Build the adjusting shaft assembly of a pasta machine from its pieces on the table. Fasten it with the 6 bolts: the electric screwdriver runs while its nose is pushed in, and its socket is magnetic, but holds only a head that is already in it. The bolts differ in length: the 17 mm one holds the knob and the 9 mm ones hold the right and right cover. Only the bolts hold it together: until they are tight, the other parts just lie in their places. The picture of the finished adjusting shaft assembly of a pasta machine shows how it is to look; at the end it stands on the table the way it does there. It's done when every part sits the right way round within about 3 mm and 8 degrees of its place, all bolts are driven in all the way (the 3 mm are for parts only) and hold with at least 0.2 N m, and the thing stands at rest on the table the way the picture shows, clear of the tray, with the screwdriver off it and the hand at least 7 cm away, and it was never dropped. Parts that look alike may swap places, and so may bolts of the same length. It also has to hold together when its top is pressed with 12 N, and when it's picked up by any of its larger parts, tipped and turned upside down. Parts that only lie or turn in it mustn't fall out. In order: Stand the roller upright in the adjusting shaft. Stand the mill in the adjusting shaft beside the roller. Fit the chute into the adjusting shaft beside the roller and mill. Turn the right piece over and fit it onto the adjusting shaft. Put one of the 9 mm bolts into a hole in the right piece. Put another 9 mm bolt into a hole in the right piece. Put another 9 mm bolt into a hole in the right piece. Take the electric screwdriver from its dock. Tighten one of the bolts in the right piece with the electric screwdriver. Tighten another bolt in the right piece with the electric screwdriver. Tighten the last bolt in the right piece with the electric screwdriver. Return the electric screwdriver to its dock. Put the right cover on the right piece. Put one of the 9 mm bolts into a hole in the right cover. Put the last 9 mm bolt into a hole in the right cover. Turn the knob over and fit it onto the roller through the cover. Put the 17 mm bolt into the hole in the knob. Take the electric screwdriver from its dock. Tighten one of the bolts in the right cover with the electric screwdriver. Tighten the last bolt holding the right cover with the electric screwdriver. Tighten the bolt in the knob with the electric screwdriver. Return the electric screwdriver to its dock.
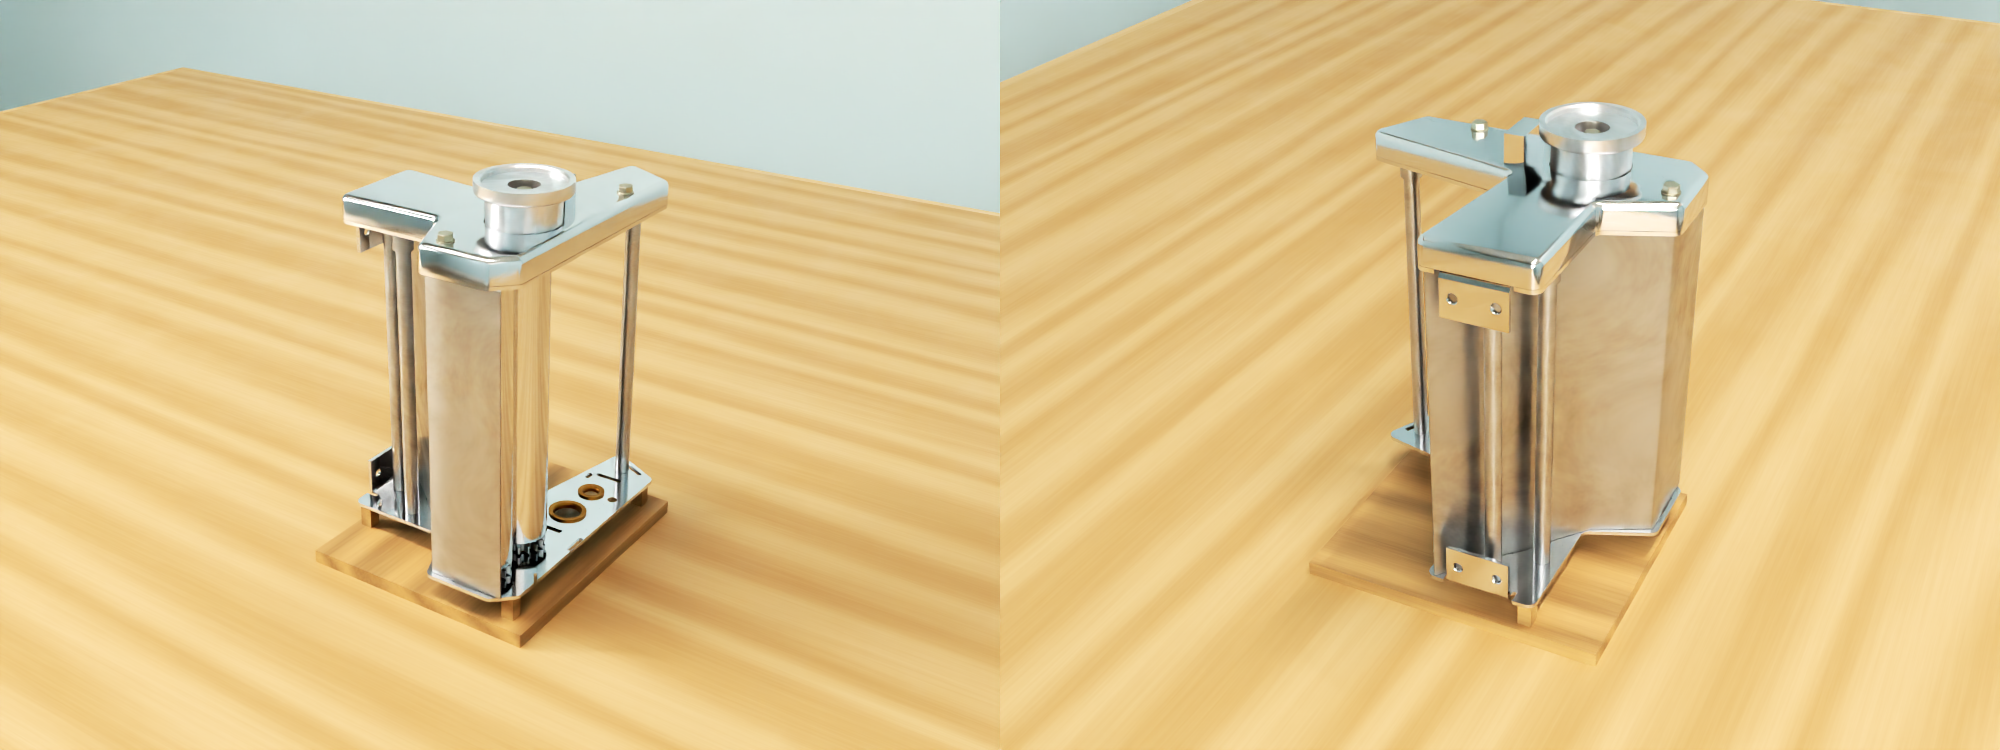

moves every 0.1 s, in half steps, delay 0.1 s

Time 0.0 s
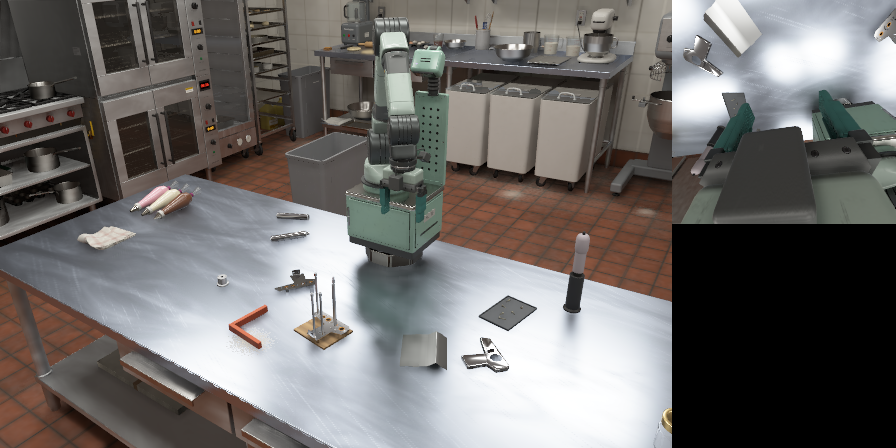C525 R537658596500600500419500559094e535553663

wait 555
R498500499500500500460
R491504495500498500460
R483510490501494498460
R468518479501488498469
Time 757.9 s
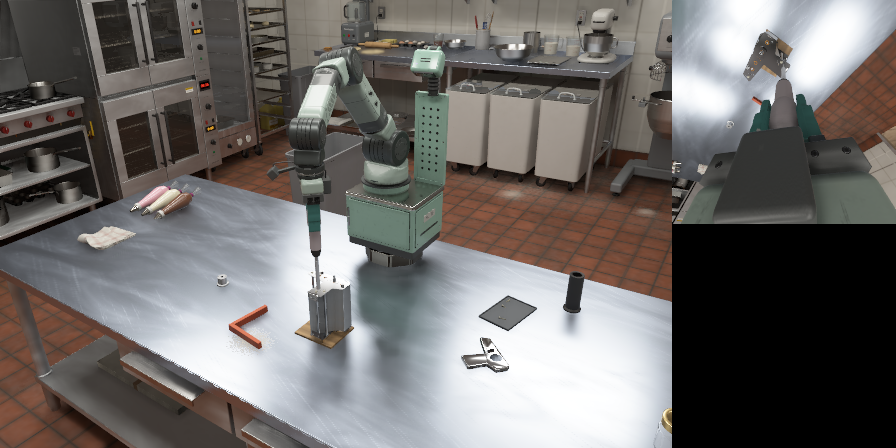C525 R480650567500600500513500401034e500569643

R494500499
hold
hold
hold
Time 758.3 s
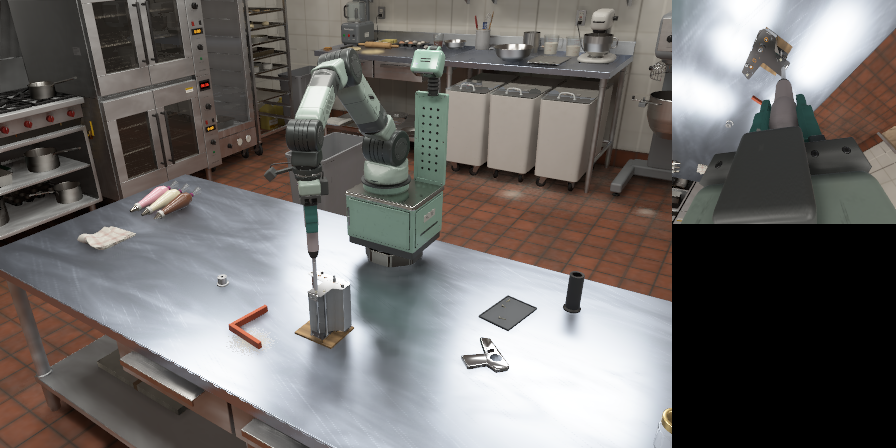C525 R479651567500600500513500401034e500570643

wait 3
R500500500
R498502499
R498504499
R500504500
R500504500
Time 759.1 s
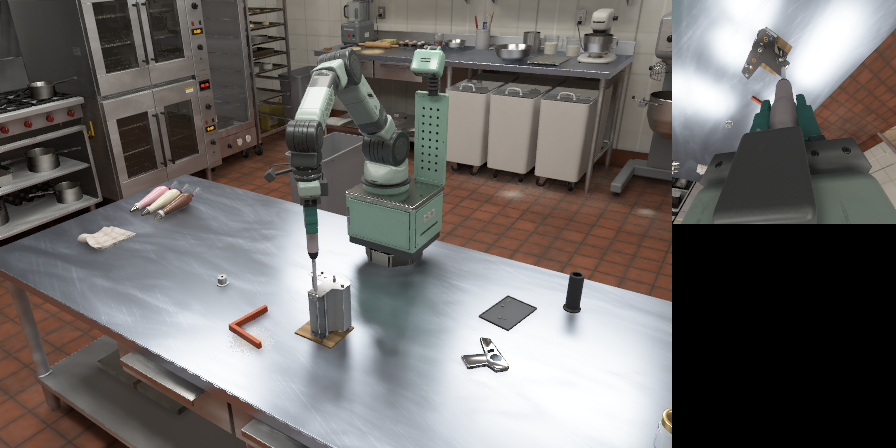C525 R478651567500600500513500401034e500570642

R500498500
hold
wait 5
R500502500
R500508500
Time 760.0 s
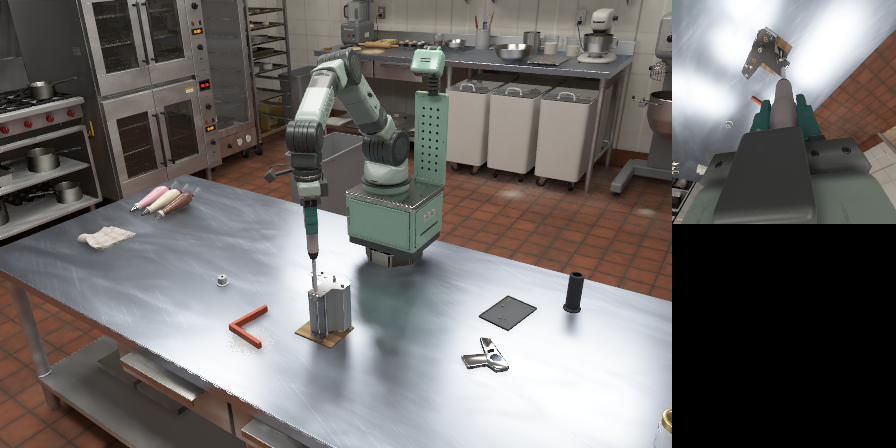C525 R478651567500600500513500401034e500570642

R500514500
R500514500
R500512500
hold
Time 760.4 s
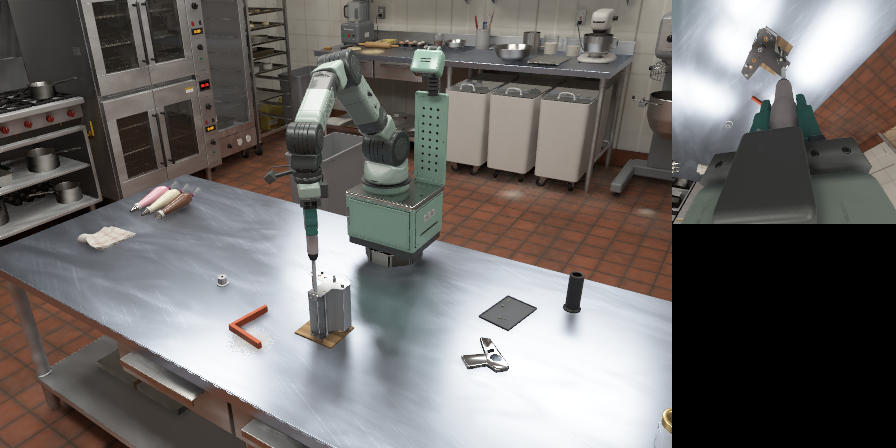C525 R478652567500600500513500401034e499571642

hold
R500508500
hold
hold
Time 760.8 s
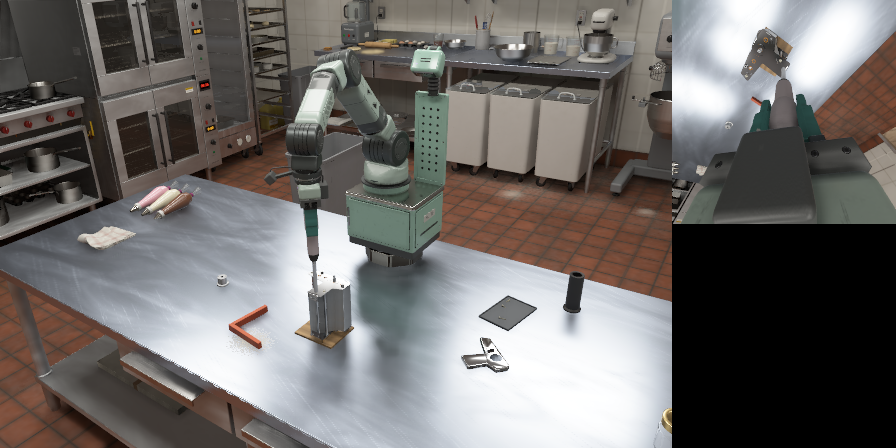C525 R479653567500600500513500401034e499571642

R500508500
R500510500
hold
hold
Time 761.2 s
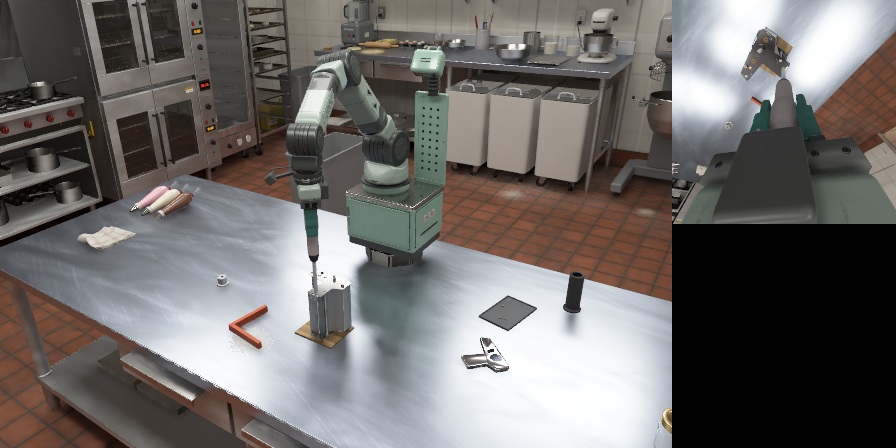C525 R479653567500600500513500401034e499571642

hold
hold
hold
hold
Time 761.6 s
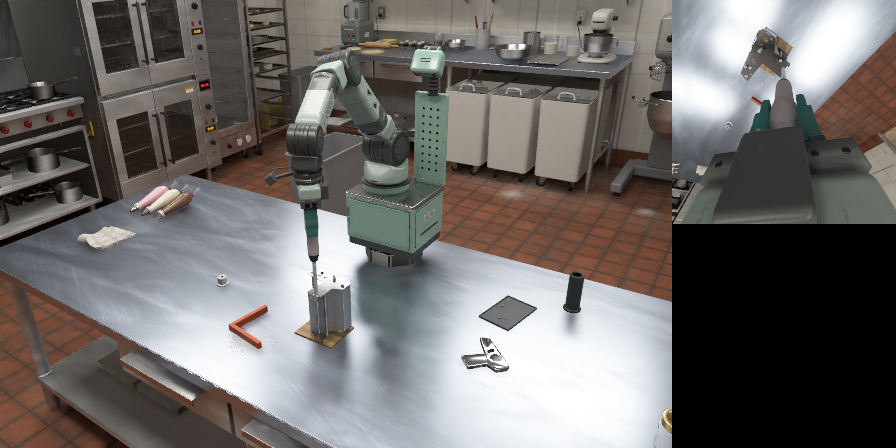C525 R479653567500600500513500401034e499571642

R500510500
hold
hold
hold
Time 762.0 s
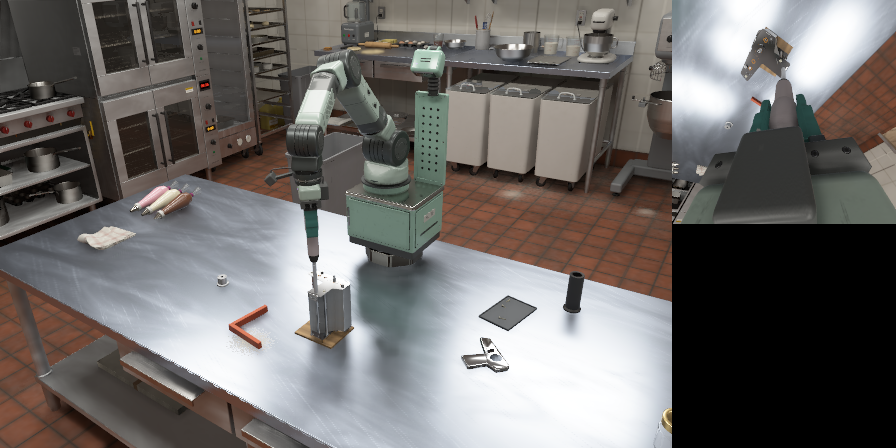C525 R479653567500600500513500401034e499571642

hold
hold
hold
R500510500
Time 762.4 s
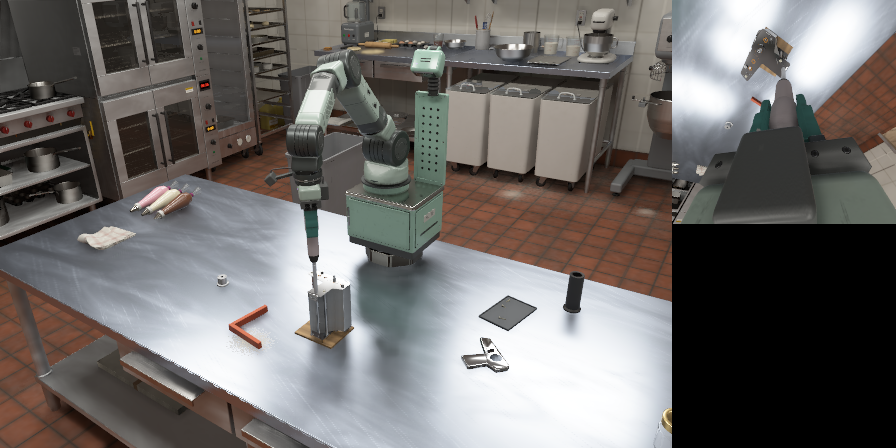C525 R479654567500600500513500401034e499571642

hold
hold
hold
hold
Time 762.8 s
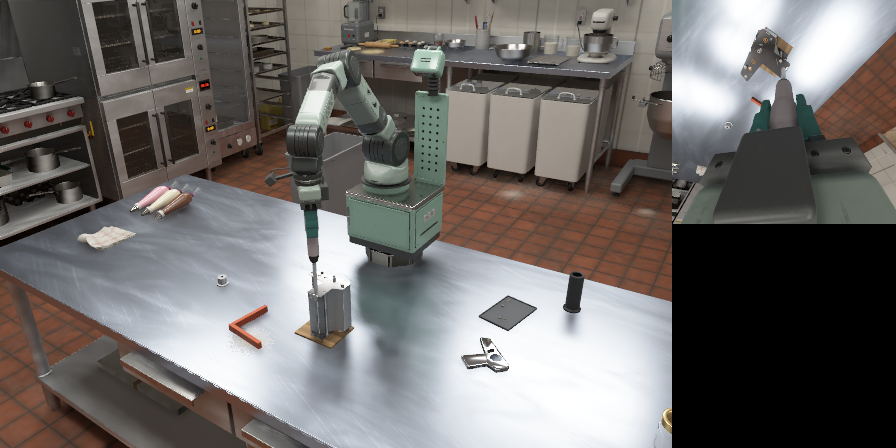C525 R479654567500600500513500401034e499571642

hold
hold
hold
R500510500
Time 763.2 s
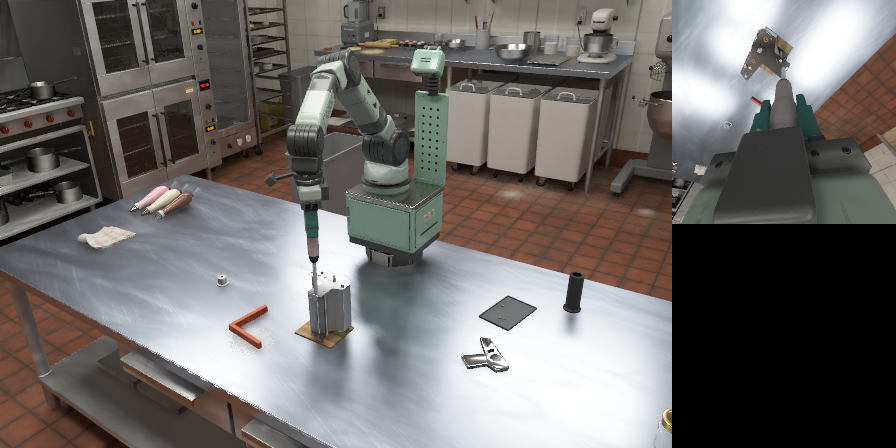C525 R479654567500600500513500401034e499571642

hold
hold
hold
hold
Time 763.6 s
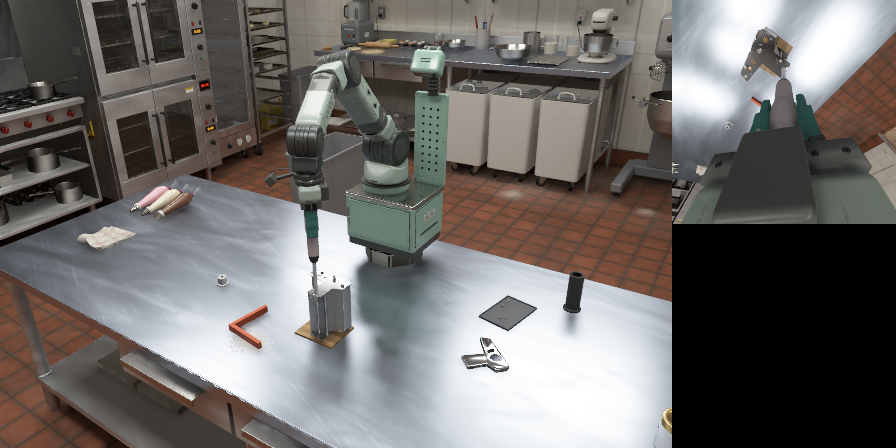C525 R479654567500600500513500401034e499571642

hold
Re486504504
hold
hold
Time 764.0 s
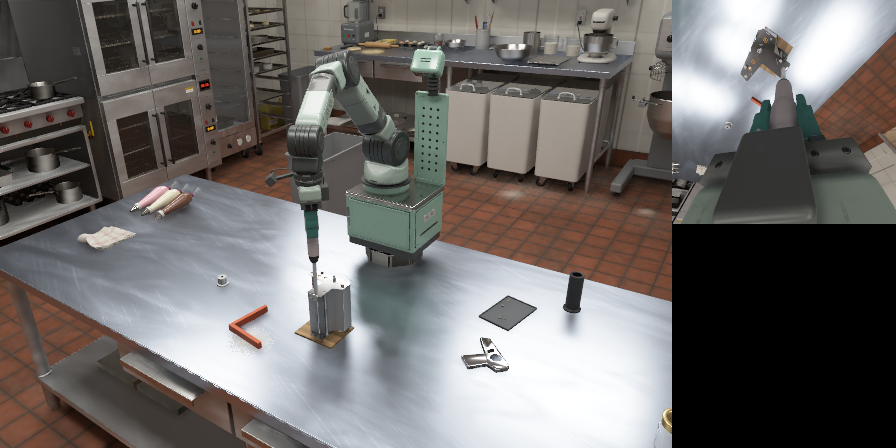C525 R479654567500600500513500401034e498571642

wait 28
R500508500
R499506502
R497502501
R498496499
R500486500
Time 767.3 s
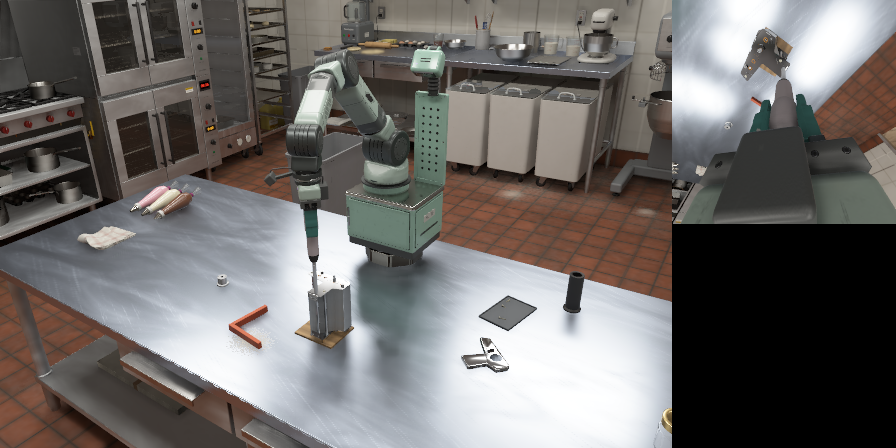C525 R478653567501600500513500401034e498571643

R502474501
R511456501499502502500
R524452502500506500500
R547458506500510500500
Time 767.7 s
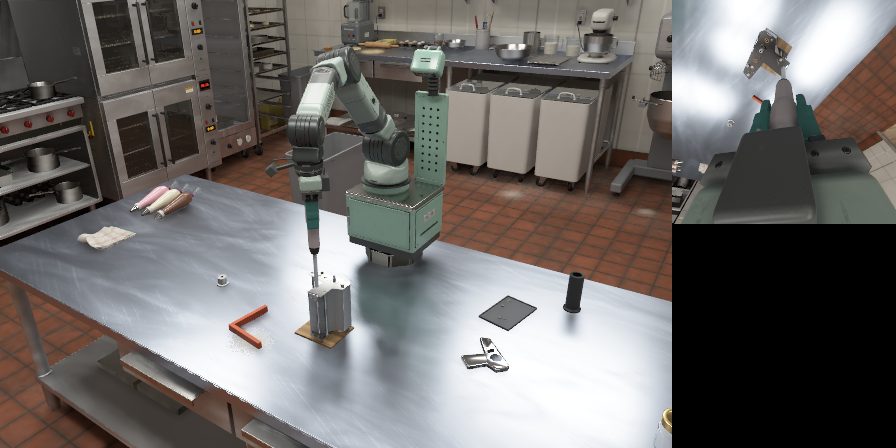C525 R480647567500600500512500401034e499570644

R566468510500512500500
R585482512500516500500
R598492514500520500500
R601498516502520501500
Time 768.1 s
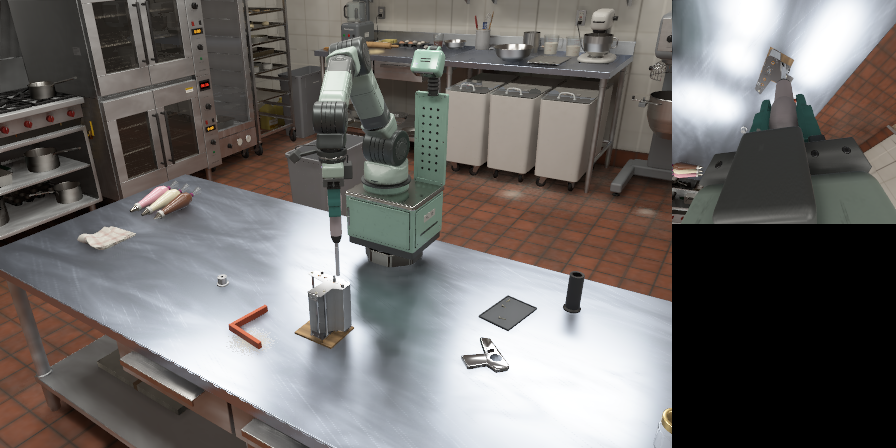C525 R496641569500600500501500400034e507564648

R604498516501520498500
R604496516501520498500
R608496516500520500500
R607498515500520500500
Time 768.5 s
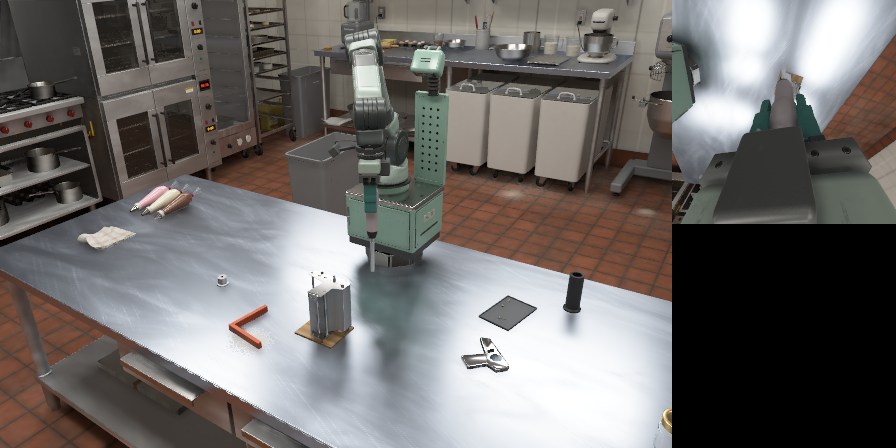C525 R519641573500600500485500401034e517559651

R604498516501520498500
R607496515500520500500
R604498516500520500500
R604498516500520500500
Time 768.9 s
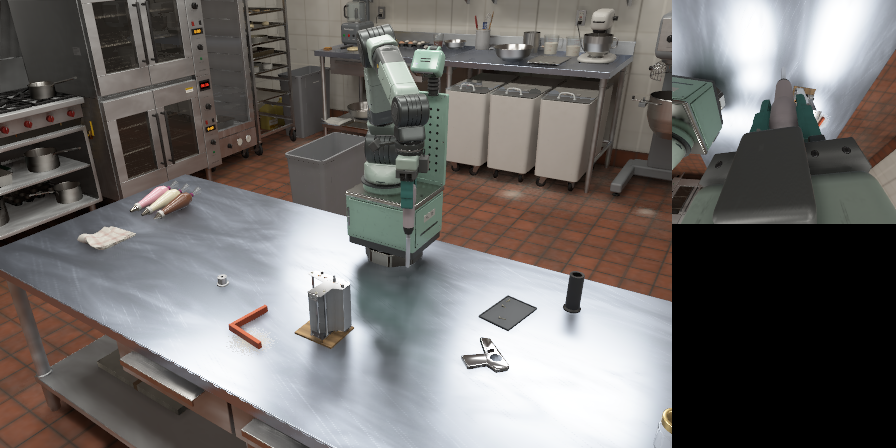C525 R542641577500600500470500405034e525557653

R605498514500520500500
R605498514500520500500
R602500515501520498500
R602498515499520497500
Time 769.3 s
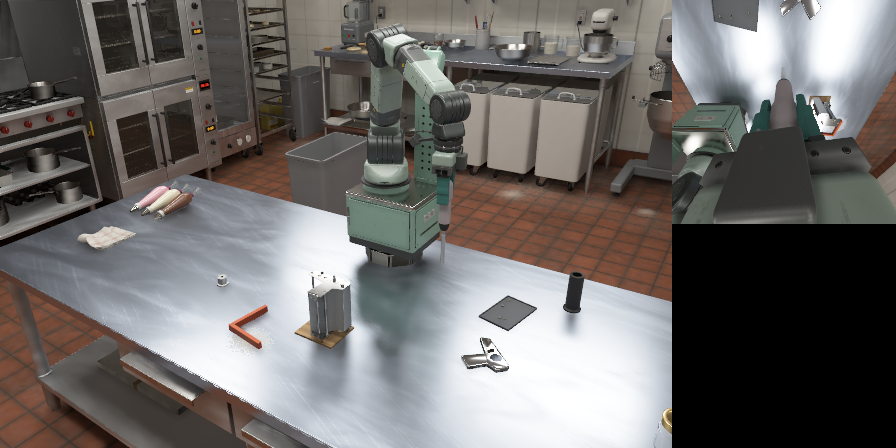C525 R564641580499600500456500410034e533557651

R607498515500520500500
R604498516500520500500
R606498517500520500500
R604498516500520500500
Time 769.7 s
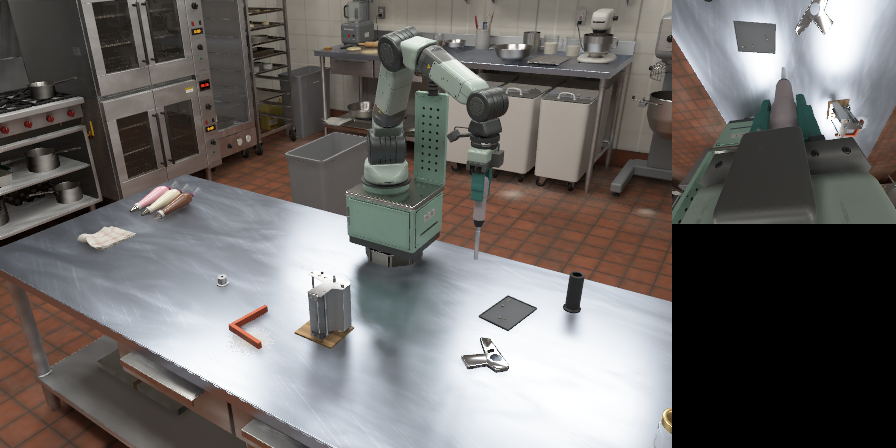C525 R587641584500600500443500418034e541559648

R606500517501520498500
R605500514499520497500
R605498514498522499500
R602498515500520500500
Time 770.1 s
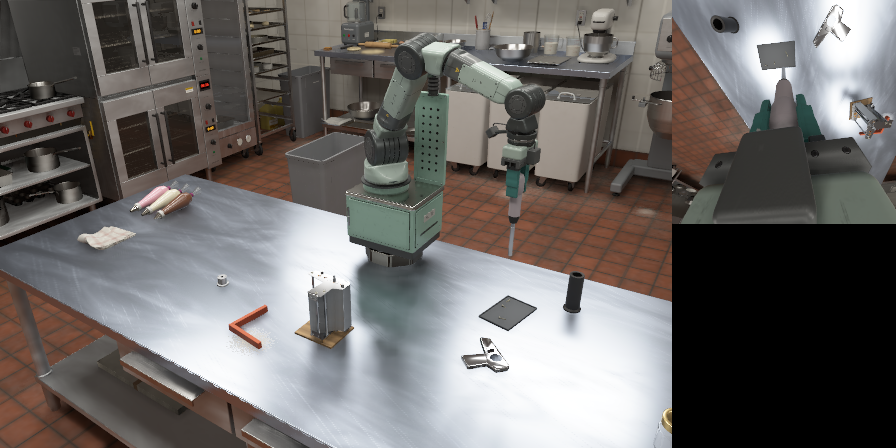C525 R611641587500600500431500428034e552564643

R604500516500520500500
R602500515500520500500
R601500516498520499500
R603500517499520497500
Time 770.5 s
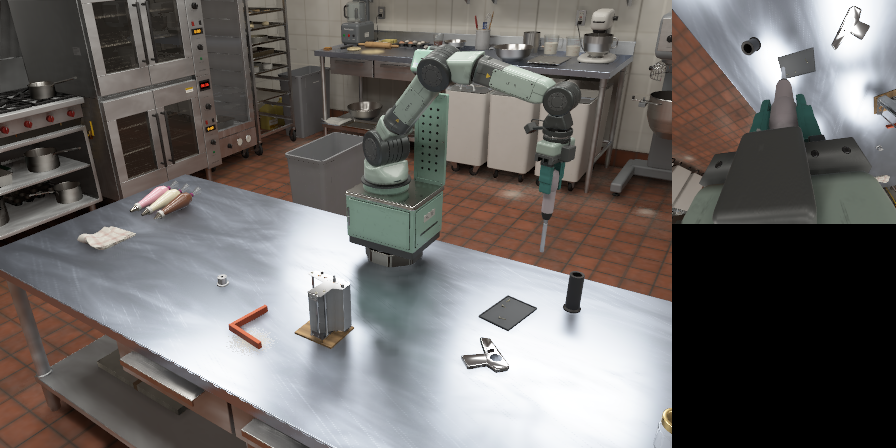C525 R633641590499600500420500440034e567571640

R603500517501520498500
R585514512500516500500
R568532509500512500500
R548548504498510499500
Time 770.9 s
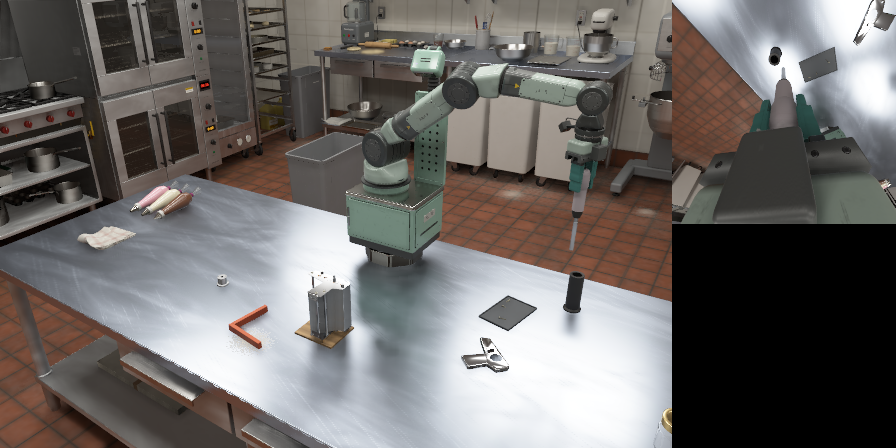C525 R653644594500600500413500451034e583583638

R527556502
R509548501500502500500
R502534501
R500518500
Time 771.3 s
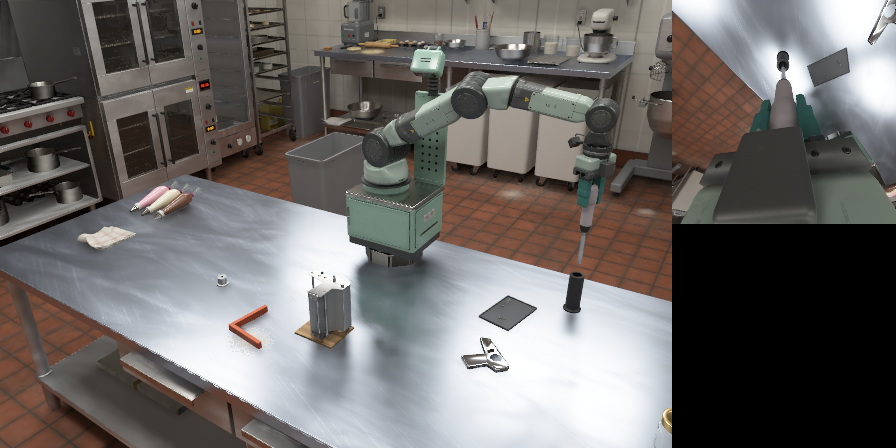C525 R658655595500600500411500454034e589590637

hold
hold
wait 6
R499508502
R499520502
